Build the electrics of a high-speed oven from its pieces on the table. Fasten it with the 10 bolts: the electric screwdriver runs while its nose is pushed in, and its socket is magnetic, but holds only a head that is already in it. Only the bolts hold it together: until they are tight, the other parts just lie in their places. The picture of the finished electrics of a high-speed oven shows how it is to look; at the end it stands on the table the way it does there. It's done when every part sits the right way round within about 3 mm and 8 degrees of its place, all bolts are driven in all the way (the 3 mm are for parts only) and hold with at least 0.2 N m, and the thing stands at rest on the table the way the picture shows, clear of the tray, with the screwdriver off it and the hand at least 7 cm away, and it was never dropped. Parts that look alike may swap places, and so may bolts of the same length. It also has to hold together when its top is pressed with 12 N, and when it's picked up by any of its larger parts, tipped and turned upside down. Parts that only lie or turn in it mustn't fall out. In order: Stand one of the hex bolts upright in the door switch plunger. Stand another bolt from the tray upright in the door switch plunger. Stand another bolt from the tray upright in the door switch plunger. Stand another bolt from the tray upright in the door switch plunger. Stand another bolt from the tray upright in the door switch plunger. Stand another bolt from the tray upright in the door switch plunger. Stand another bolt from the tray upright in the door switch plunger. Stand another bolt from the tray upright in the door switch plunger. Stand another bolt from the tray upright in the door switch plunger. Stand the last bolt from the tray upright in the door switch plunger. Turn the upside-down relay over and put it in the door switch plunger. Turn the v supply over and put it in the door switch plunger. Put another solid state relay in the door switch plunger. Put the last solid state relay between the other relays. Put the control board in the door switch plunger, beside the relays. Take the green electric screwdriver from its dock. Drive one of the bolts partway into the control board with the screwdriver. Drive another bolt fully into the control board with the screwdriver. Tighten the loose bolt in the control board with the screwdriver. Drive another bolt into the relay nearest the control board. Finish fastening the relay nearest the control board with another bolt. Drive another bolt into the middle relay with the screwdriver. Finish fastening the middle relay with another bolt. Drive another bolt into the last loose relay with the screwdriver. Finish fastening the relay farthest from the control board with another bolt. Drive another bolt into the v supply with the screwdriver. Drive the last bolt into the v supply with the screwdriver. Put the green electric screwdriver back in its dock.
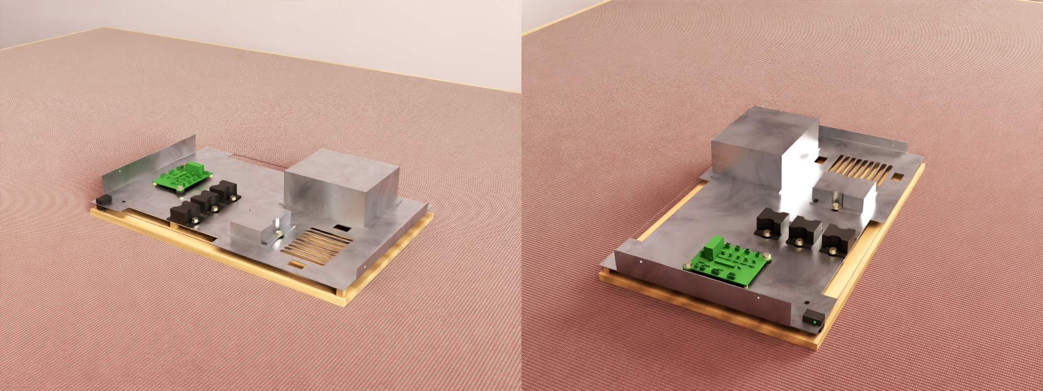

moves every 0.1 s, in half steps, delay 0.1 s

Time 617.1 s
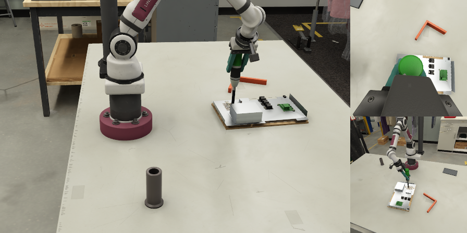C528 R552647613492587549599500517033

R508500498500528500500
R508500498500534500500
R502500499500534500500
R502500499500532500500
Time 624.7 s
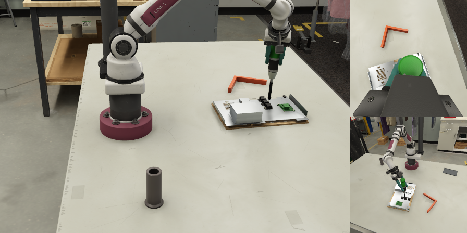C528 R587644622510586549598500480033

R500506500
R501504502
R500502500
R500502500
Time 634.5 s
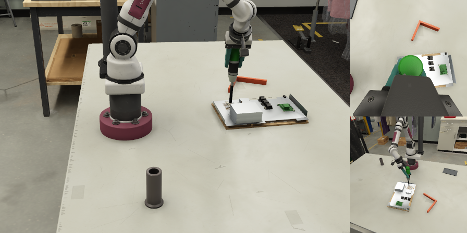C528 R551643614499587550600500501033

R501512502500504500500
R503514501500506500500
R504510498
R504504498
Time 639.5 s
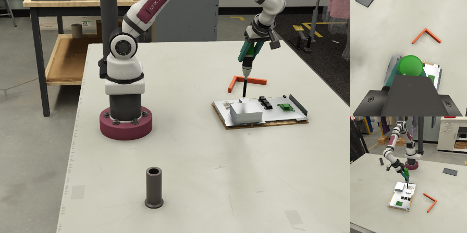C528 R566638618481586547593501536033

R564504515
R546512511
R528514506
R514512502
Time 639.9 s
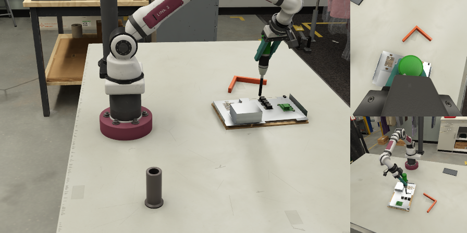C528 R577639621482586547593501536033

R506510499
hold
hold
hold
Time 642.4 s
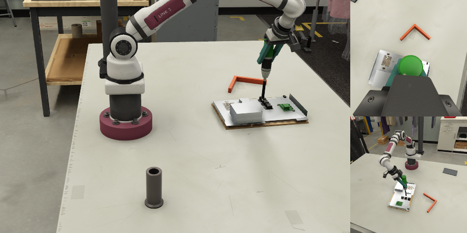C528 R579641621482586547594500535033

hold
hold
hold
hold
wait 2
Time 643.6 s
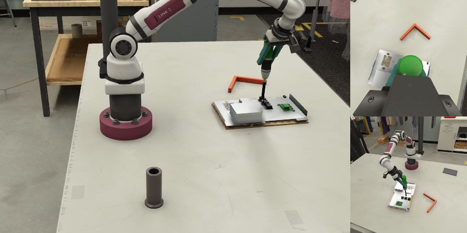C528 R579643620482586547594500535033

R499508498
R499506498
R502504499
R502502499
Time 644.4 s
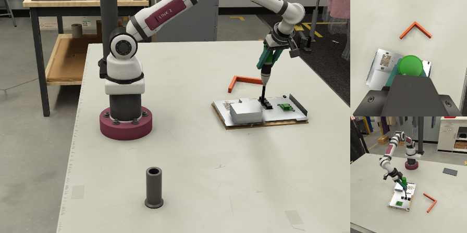C528 R579646620482586547594500535033

hold
hold
hold
hold
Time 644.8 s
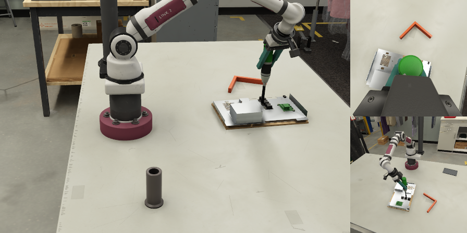C528 R579646620482586547594500535033

hold
R500500500
R500502500
R500502500
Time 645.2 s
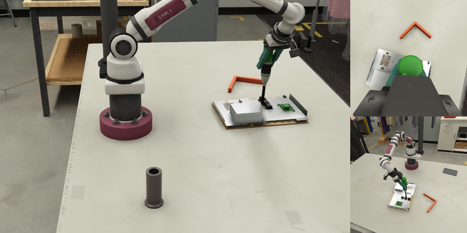C528 R579646620482586547594500535033

R500504500
R500506500
R501508502
R503508501
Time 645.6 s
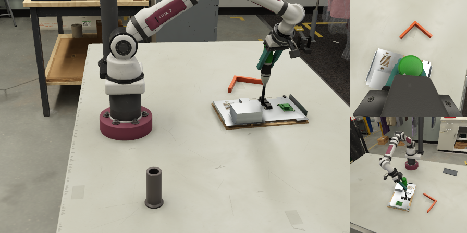C528 R579647620482586547594500535033

R500508500500500500500
R500508500
hold
hold
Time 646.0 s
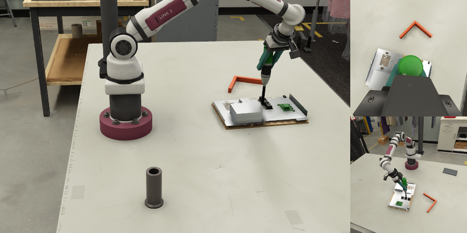C528 R579647620482586547594501535033

hold
hold
R499506498
hold
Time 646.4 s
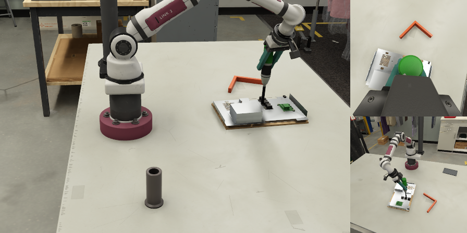C528 R579647620482586547594501535033

hold
hold
hold
R500508500
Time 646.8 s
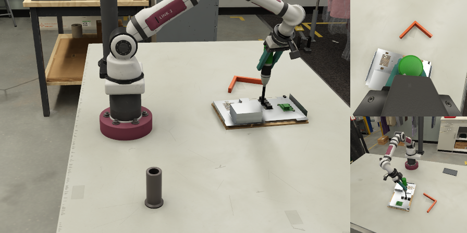C528 R579647620482586547594500535033

hold
hold
hold
R500508500
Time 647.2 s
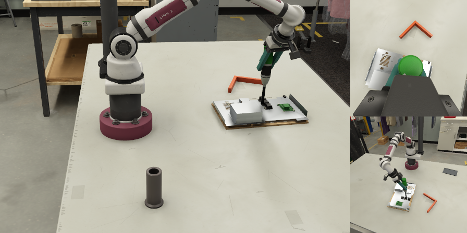C528 R579647620482586547594500535033

hold
hold
hold
hold
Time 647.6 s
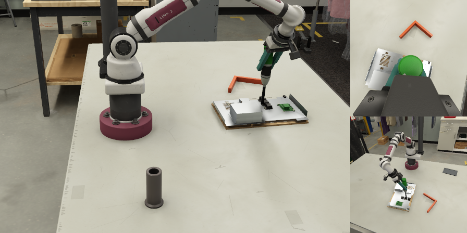C528 R579648620482586547594500535033

hold
hold
hold
R500508500
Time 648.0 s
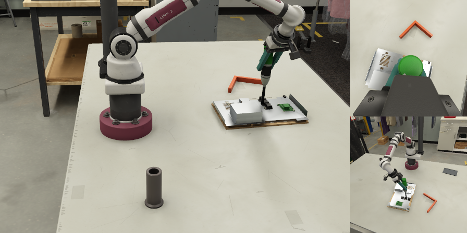C528 R579648620482586547594500535033

hold
hold
hold
hold
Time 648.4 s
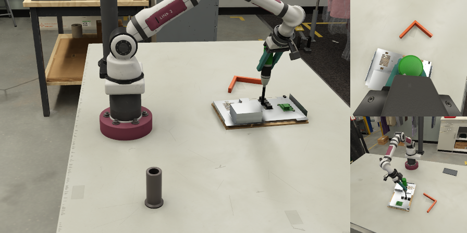C528 R579648620482586547594500535033

hold
hold
hold
hold
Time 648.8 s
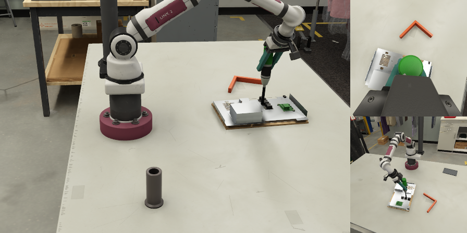C528 R579648620482586547594500535033

hold
hold
hold
hold
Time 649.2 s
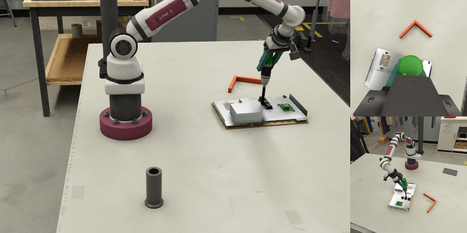C528 R579648620482586547594500535033

R500504500
R500500500
R500492500
R500480500
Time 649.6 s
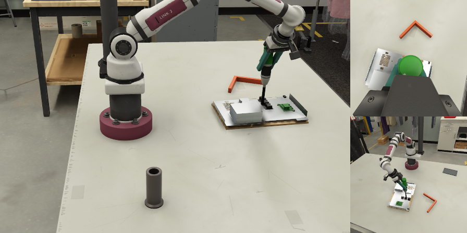C528 R579647620482586547594500535033

R496470500500502500500
R484464499500504500500
R469468500500508500500
R451476500500514500500
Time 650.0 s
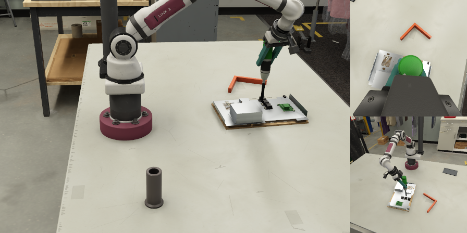C528 R577641620484587547594500533033

R436486498498516501500
R430496499499516503500
R428498500501516502500
R430498499501516502500
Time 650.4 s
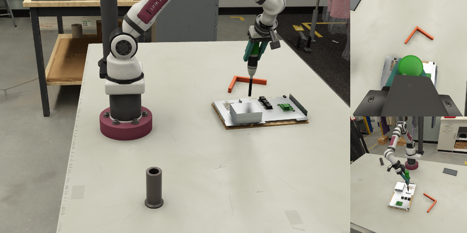C528 R563640620490586549598500521033

R439502499499514503500
R455510500499508503500
R470514499498504501500
R486512498
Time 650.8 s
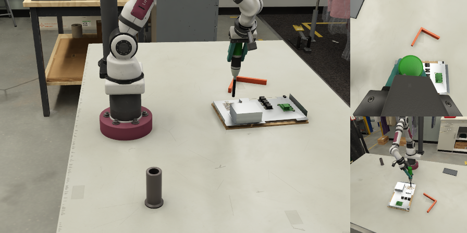C528 R552641620494587550599500512033

R496508500
R498504501501500502500
hold
hold
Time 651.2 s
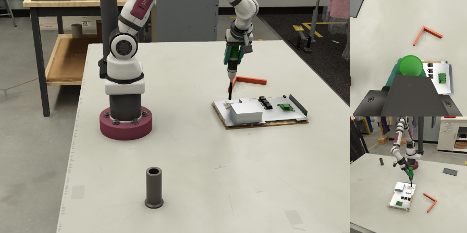C528 R550643621494587550599501511033

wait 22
R501502497
R501508497500502500500
R500512500500504500500
R500514500500504500500
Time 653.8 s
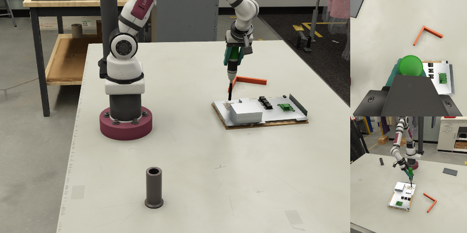C528 R550644620494586550599501510033

R502510499
R506506499
R502502499
R495500498
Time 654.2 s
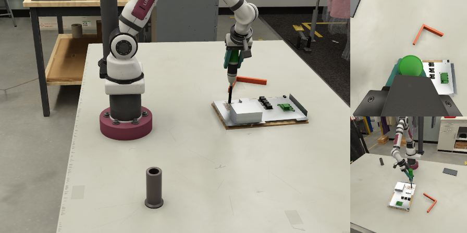C528 R551647620495586550600501509033

R496500500
R503500505
hold
R496500500
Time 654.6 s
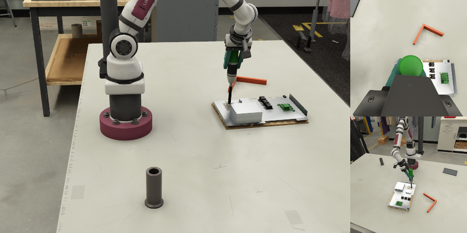C528 R551647621495587550600501509033

R496500497499510498500
R504500496500524500500
R507500496500532500500
R504500498500534500500
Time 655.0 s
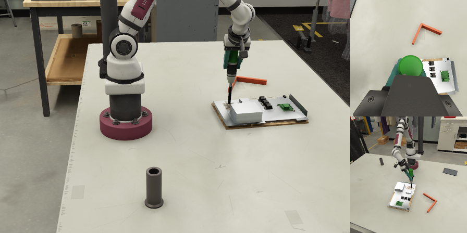C528 R551647620501586550600500497033

R502500499500532500500
R504498500498532501500
R504498498498524501500
R502498499500512500500
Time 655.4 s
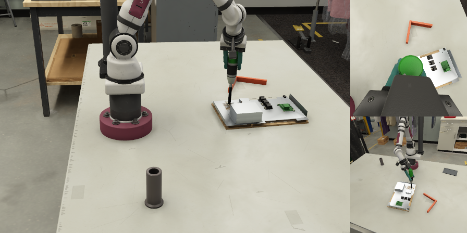C528 R552647620514587548596500472033

hold
hold
hold
hold
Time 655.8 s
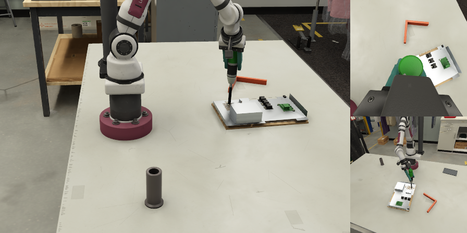C528 R552647620514587548596500471033

hold
hold
hold
hold
hold
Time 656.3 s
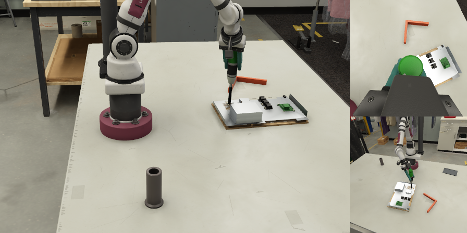C528 R552647620514587548596500471033

hold
hold
hold
hold
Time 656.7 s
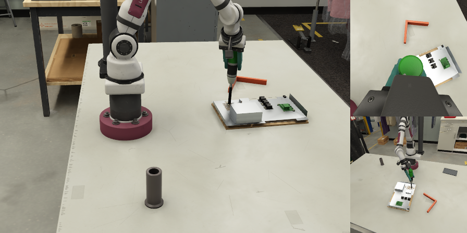C528 R552647620514587548596500471033

hold
hold
hold
hold
